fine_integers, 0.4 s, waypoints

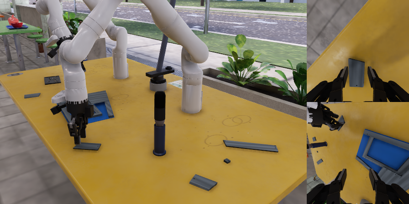R 492 56 215, -16 46 -87, 16 -86 -48, 54. L 615 312 45, 4 3 -100, -69 -72 -5, 47. Camera 914 1144 536, -56 -73 -39, -79 61 0
49237,5579,21547,-26264,-2652,1652,5426,61518,31202,4455,-28750,11631,-382,4719

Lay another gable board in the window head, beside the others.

49239,5580,21550,-26263,-2652,1652,5426,61484,30988,2743,-28727,11615,-282,4718
